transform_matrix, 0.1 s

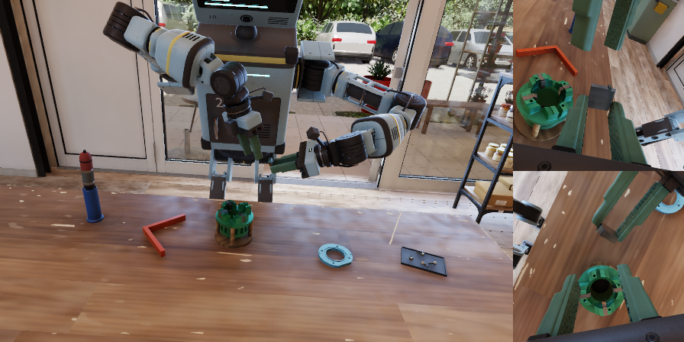R 445 49 256, -12 32 -94, 79 61 11, 40. L 434 116 216, -21 -90 -39, -97 14 20, 23. Base. Camera 1282 64 609, -90 0 -44, -3 100 5
right matrix: -0.604 0.788 -0.117 0.445 0.730 0.606 0.316 0.049 0.320 0.106 -0.942 0.256; gripper: 0.040
left matrix: 0.124 -0.970 -0.208 0.434 -0.422 0.138 -0.896 0.116 0.898 0.199 -0.393 0.216; gripper: 0.023
base: 0.000 0.000 0.000

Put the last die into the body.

right matrix: -0.333 0.934 -0.127 0.444 0.868 0.357 0.346 0.056 0.369 0.005 -0.929 0.267
left matrix: 0.143 -0.968 -0.206 0.434 -0.397 0.135 -0.908 0.107 0.907 0.211 -0.365 0.219; gripper: 0.001
